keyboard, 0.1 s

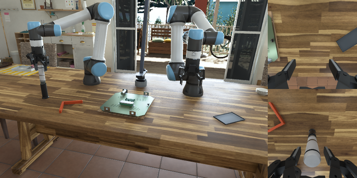R -624 361 1291, -1 100 0, -97 0 26, 62. L 322 378 1055, 0 100 -1, 97 0 -26, 85. Camera 1338, 0 37 93, 100 -1 0

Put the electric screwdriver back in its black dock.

R> x1
